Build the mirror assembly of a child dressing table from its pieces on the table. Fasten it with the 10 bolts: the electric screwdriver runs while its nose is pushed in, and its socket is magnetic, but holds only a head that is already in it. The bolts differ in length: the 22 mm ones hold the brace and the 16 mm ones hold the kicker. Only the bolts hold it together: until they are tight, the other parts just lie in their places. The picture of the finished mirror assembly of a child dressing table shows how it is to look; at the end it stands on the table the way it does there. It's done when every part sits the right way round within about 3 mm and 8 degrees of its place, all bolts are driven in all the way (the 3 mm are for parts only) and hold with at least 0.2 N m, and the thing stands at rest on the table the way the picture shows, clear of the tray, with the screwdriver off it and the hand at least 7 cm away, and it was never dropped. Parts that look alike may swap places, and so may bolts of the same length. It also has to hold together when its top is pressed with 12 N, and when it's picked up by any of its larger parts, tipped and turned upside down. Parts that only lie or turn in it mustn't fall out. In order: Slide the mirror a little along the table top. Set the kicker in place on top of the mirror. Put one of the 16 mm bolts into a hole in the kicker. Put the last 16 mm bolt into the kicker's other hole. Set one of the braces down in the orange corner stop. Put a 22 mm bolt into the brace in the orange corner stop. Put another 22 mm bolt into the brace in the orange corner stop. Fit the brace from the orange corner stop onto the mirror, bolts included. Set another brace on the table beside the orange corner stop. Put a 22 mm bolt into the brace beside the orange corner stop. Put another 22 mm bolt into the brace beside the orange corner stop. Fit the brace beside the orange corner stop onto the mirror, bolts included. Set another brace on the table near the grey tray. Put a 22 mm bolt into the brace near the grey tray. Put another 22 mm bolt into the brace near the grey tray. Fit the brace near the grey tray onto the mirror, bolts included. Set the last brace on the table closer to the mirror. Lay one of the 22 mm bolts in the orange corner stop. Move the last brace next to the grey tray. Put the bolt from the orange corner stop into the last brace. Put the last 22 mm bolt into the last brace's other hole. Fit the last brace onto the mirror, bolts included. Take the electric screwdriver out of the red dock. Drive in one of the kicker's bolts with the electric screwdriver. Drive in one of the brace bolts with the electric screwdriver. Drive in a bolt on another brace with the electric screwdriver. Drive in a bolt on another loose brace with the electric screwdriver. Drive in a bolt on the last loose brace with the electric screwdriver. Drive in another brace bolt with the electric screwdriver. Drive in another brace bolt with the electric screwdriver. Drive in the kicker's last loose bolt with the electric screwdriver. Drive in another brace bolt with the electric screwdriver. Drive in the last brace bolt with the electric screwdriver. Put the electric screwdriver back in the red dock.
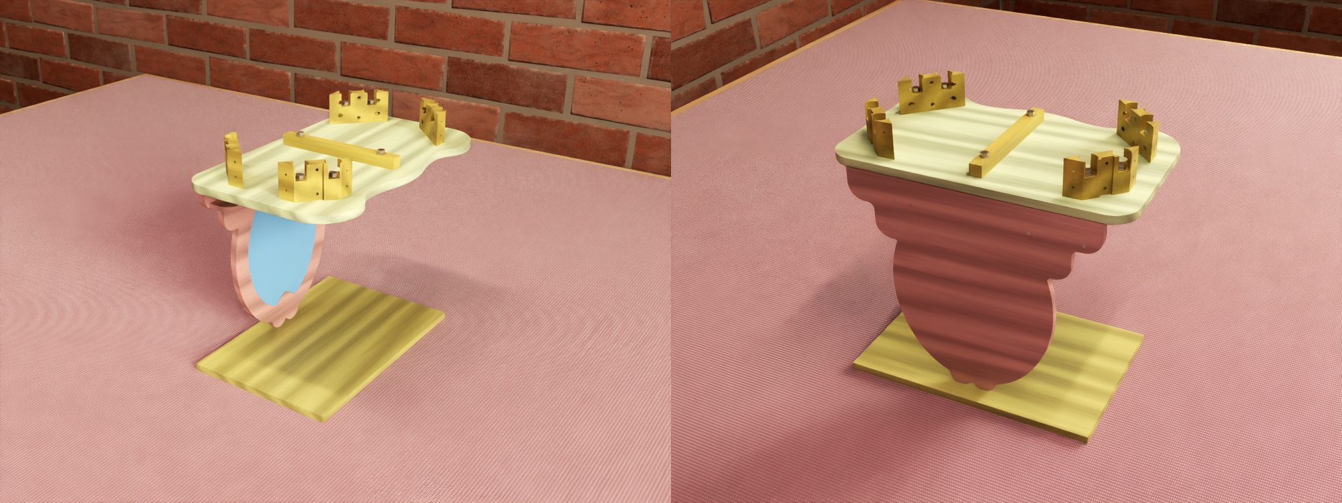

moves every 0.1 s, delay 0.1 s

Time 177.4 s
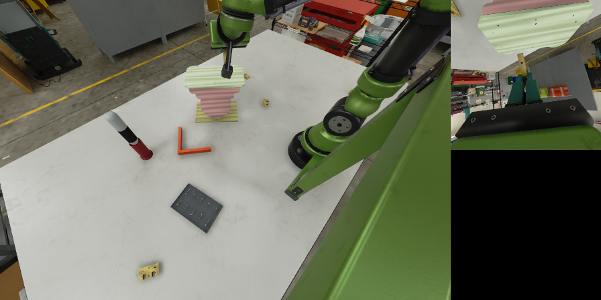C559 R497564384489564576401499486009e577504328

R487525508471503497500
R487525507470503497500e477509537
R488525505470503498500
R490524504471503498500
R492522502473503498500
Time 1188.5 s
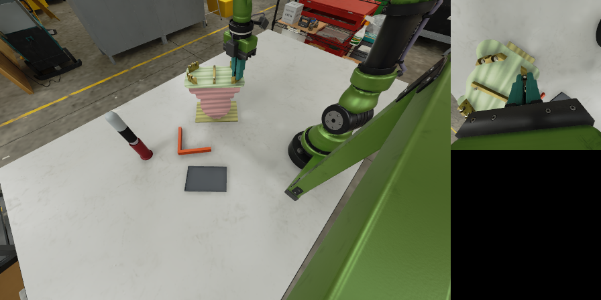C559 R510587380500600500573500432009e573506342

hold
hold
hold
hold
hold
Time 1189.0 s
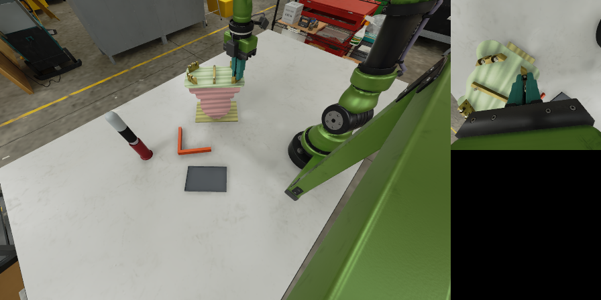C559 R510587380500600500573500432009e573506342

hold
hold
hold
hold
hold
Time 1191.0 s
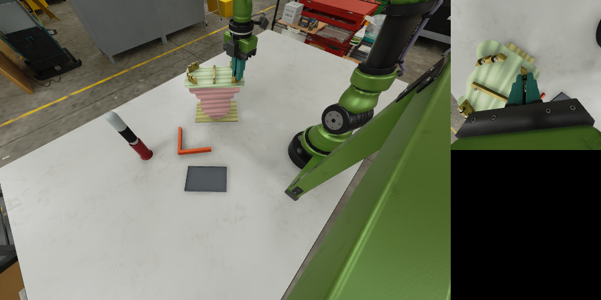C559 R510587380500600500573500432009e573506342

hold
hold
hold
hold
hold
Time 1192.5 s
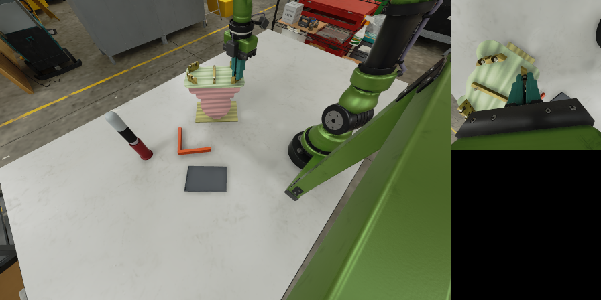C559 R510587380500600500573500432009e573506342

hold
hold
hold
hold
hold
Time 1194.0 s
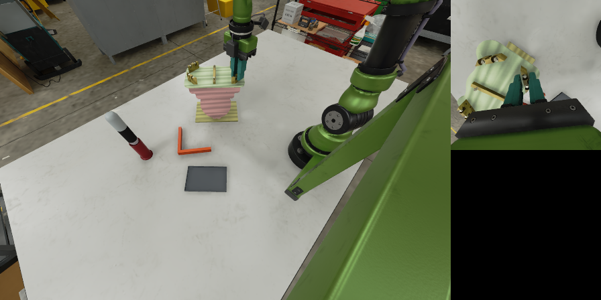C559 R510587380500600500573500432018e573506342

hold
hold
hold
hold
hold
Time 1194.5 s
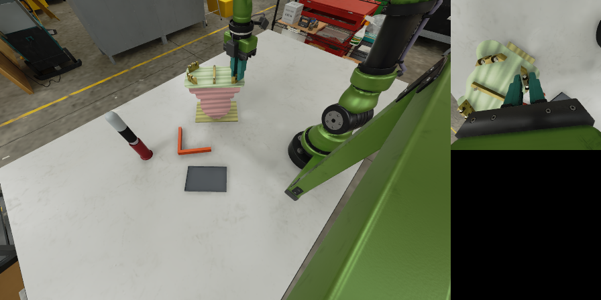C559 R510587380500600500573500432018e573506342

hold
hold
hold
hold
hold
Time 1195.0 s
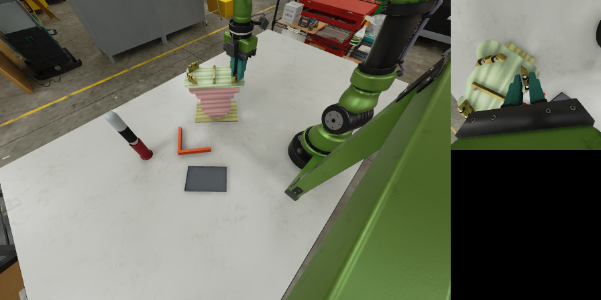C559 R510587380500600500573500432018e573506342

hold
hold
hold
hold
hold
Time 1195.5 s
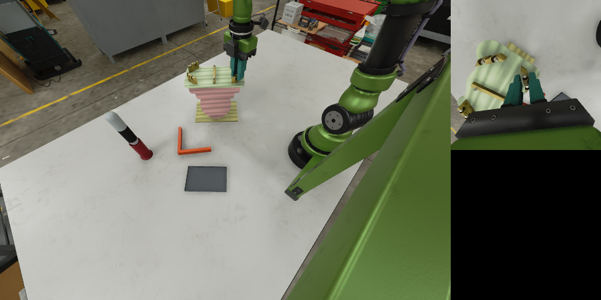C559 R510587380500600500573500432018e573506342

hold
hold
hold
hold
hold
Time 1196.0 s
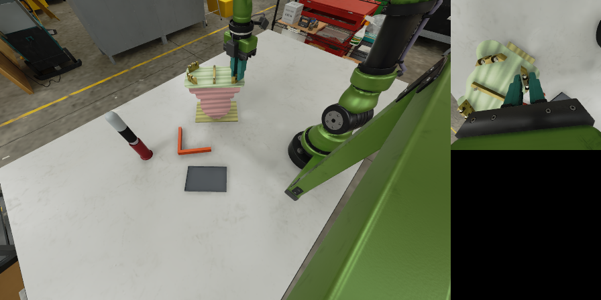C559 R510587380500600500573500432018e573506342

hold
hold
hold
hold
hold
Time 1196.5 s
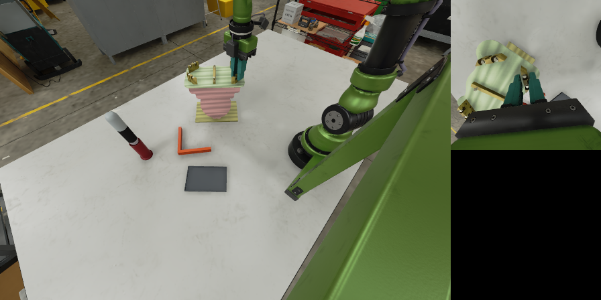C559 R510587380500600500573500432018e573506342

hold
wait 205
R500497500
R499492500500500500538
R497487498
R495484495501498500500
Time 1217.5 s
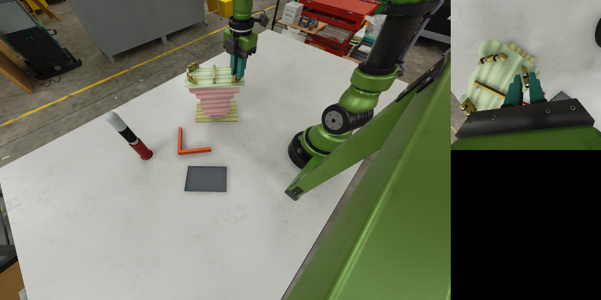C559 R509585380500600500573500432018e573506341

R488486489505493501500
R479491482509487502500
R472495477513481502500
R468498473515478503500
R466501472516477503500
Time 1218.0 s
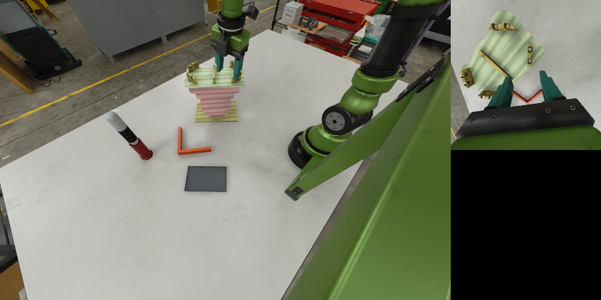C559 R499579371495599515586512451056e573505337

R464503472516476503500
R463504472516476503500
R463504471516476504500
R463504471516476504500
R463504471516477504500
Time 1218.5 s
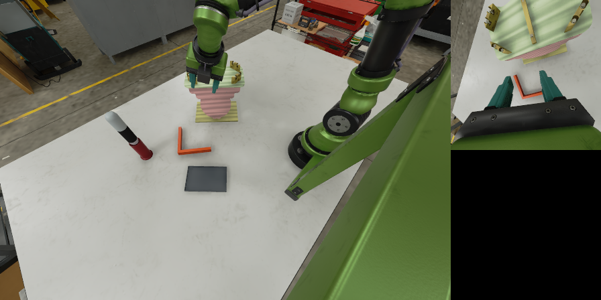C559 R479581356477590538597525499056e568506337

R462504471516477503500
R462505472516476503500
R462506472516476504500
R461507473516476504500
R461508472516476504500
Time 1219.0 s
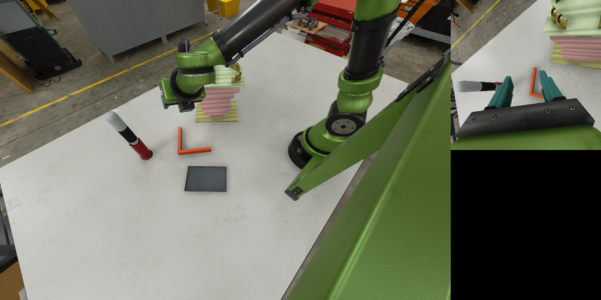C559 R459584340453574548585524547056e555510338

R462507472516477503500
R462507472516477503500e473515497
R461508473516476504500
R463509478514479503500
R467509484512483503500
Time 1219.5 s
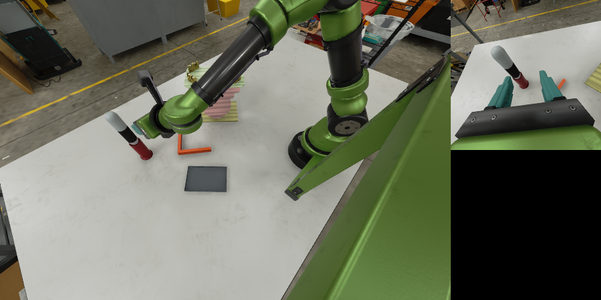C559 R438588325429557541554508583056e540518336

R473510493508489502500
R478510500504494501500
R483508505
R489506505
R494503505
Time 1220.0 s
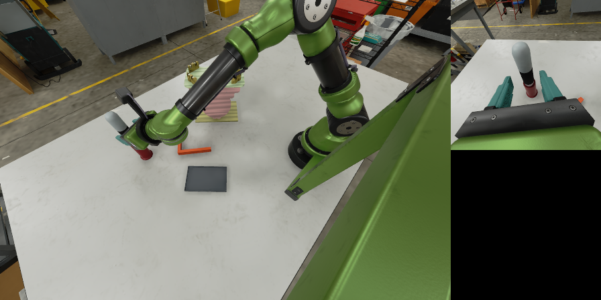C559 R425593322422552536542500591056e530525335

hold
R500500501
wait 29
R499501501
R495504503
R491507505
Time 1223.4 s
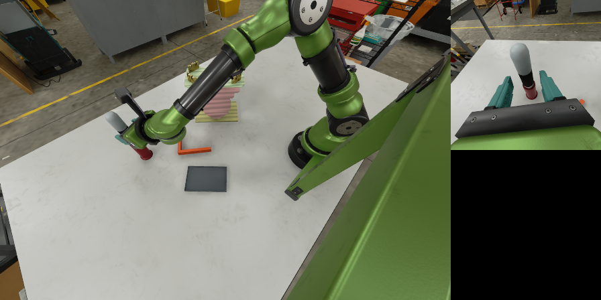C559 R424594323422551536542500591056e529526335

R489508504
R489508504
R490506504
R492504504
R496502502
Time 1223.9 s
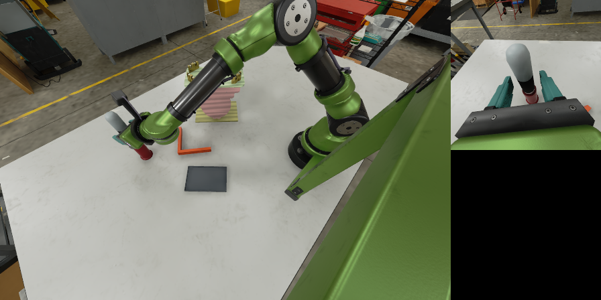C559 R419597325422552536542500591056e525531335

hold
R500500500500500500460
R500500500500500500460
R500500500500500500460
hold
R500500500500500500460
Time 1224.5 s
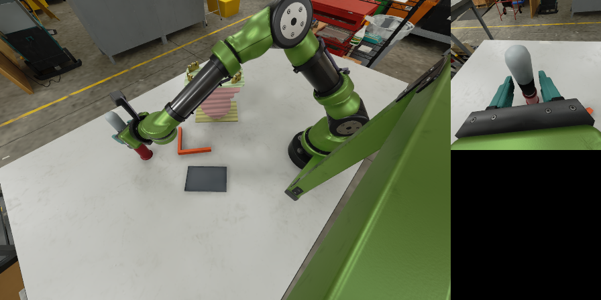C559 R418598326422551536542500591045e524532336

R500500500500500500490
R500500500500500500490
R500500500500500500490
hold
hold
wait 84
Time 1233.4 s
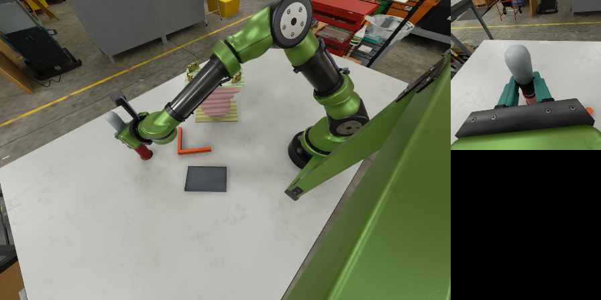C559 R418598326422551536542500591033e524532336

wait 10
R500497500
R500491500
R500480500e506494503
R499469501
R499464500
R499462500
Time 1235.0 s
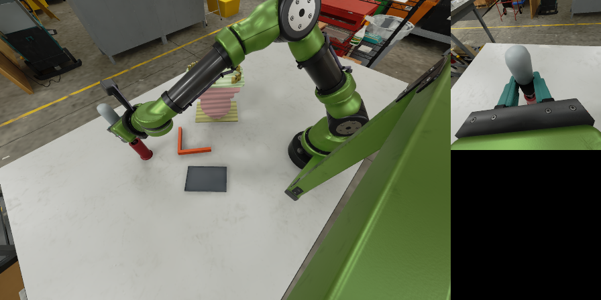C559 R418589326422552536542500591032e527529336

R499463500
R499466501
R504471503500502501500
R511473508500505501500
R520474516500510500500
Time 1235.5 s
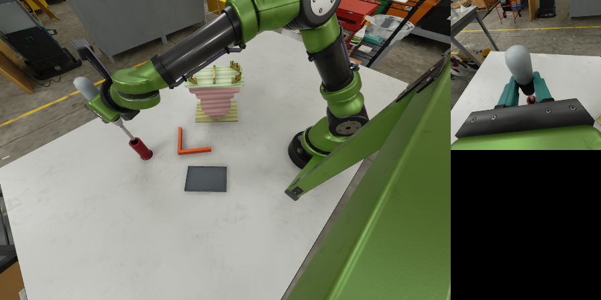C559 R419571327423551538544500590032e532524336

R529474525500516500500e518485498
R537476530500520500500
R541478533501522500500
R542479534501522500500
R543480533500522500500
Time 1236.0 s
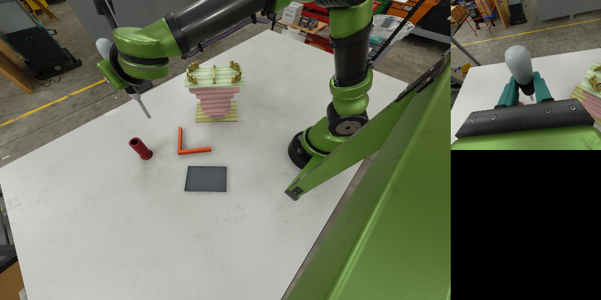C559 R437558342439551560570500571032e543516334

R543481534500523500500
R544483534500523500500
R545484534500522500500
R545485533501522500500
R545486534501522500500
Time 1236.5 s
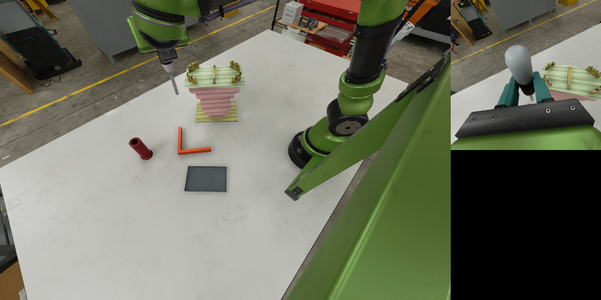C559 R460549359468552579593500538032e553510332

R546487534501522500500
R544489533500521500500
R540492530500520500500
R535497525501517500500
R528502520501512500500
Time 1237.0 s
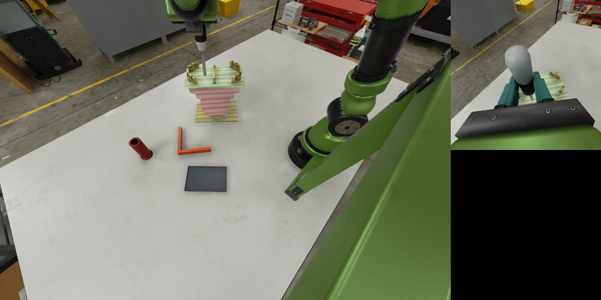C559 R483544376499552585600501501032e561507331

R519506513501507500500
R509509507500504500500
R503507503
hold
hold
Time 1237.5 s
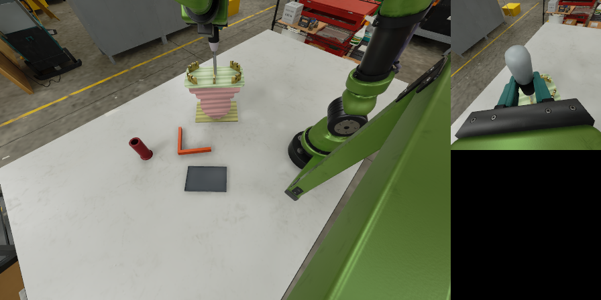C559 R490547381507552585600501491032e563507332

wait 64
R498501500
R494503500
R493503500
R497503500
R499502500
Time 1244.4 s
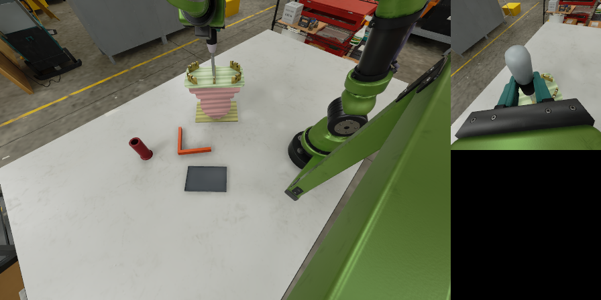C559 R488548381507552585600501491032e561507332

R500503500
R500503499
R501502500
hold
hold
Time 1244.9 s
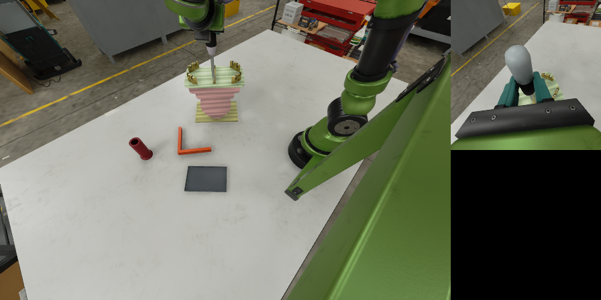C559 R488550381507552585600501491032e561507332

hold
hold
hold
hold
hold
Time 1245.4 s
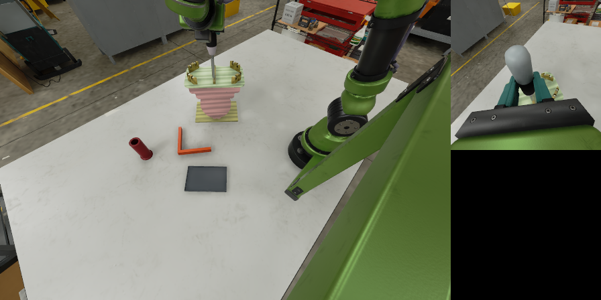C559 R488550381507552585600501491032e561507332

hold
hold
hold
hold
hold
hold
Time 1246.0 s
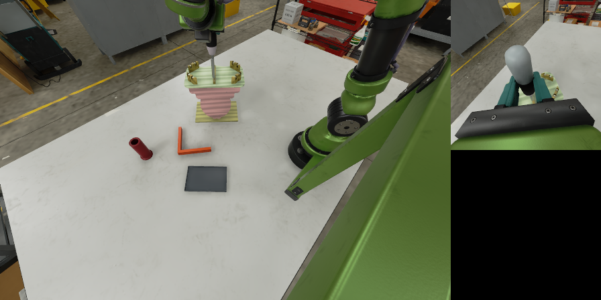C559 R488550381507552585600501491032e561507332

hold
hold
hold
hold
hold
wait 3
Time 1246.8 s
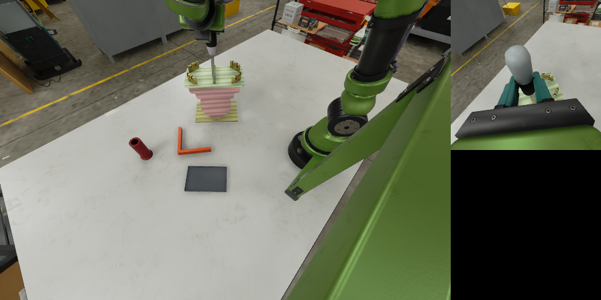C559 R488550381507552585600501491032e561507332

hold
hold
hold
hold
hold
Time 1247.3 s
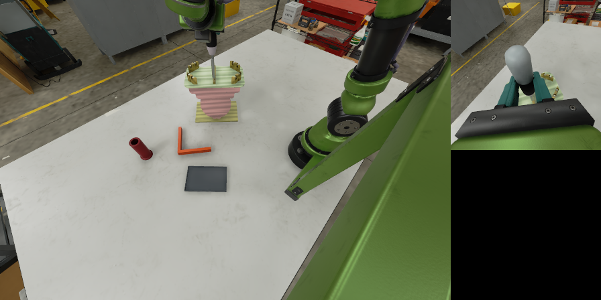C559 R488550381507552585600501491032e561507332

hold
R500502499
R501504499
R501506499
R501507499500500499500
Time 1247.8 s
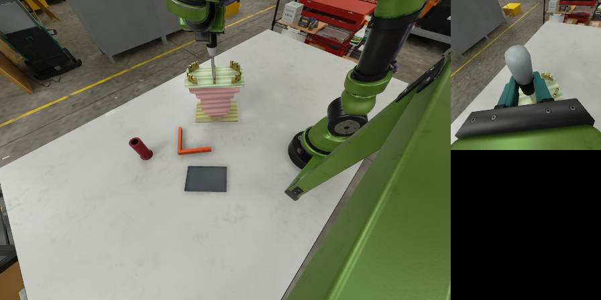C559 R488550381507551586600501491032e561507332

R501508498
R501508498
hold
R500509500
hold
